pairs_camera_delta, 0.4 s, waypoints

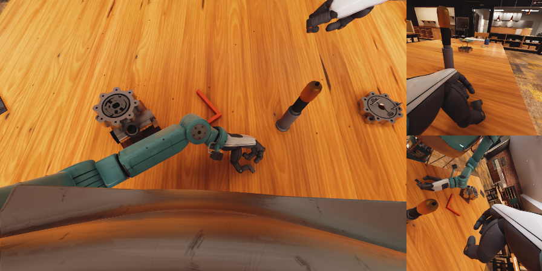R 265 -241 443, -10 5 99, -98 16 -11, 10, tips 17 30 107, 18 64 108, 7 44 74. L 146 94 582, 39 82 42, -83 50 -23, 11, tips 17 -28 106, 18 -66 108, 6 -44 74. Base. Head 3 66. Camera 593, 0 -40 -92

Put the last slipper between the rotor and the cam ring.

R: position x=+0 y=+0 z=+0 rotation rx=+0.0 ry=+0.0 rz=+0.0 grip=-1 index index_x=+0 index_y=+0 index_z=+0 middle middle_x=+0 middle_y=+0 middle_z=+0 | L: position x=+1 y=+10 z=+22 rotation rx=+0.2 ry=+0.6 rz=+0.1 grip=-1 thumb thumb_x=+0 thumb_y=+0 thumb_z=+0 index index_x=-1 index_y=+0 index_z=-1 middle middle_x=+0 middle_y=+0 middle_z=+0
